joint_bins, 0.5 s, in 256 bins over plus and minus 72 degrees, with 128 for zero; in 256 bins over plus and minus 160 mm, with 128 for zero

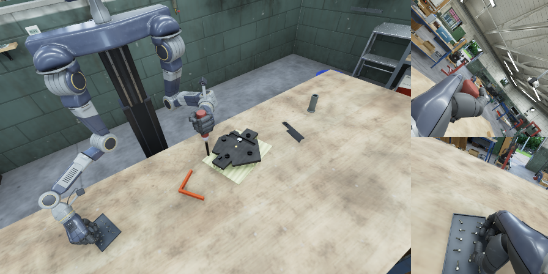R joints 40 7 19 72 40 -74 -63, 372 -394 11, 1 30 -96, 100 0 1, 4, tips 18 33 106, 18 61 108, 7 43 74, -10 40 66, -21 39 60. L joints 27 -10 -12 117 85 -53 12, 446 89 404, 26 -96 8, -96 -27 -13, 0, tips 36 -63 103, 20 -34 73, 5 -34 73, -9 -29 69, -20 -28 68. Torso joints 684. Base. Camera 941 -76 829, -67 30 -68, 50 86 -12

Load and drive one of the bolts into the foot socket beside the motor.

129 130 128 121 128 129 121 11 128 128 128 128 128 128 128 128 128 128 128 128 128 128 128 128 128 128 128 128 128 128 1 127 128 129 128 128 128 128 128 128 128 128 128 128 128 128 128 128 128 128
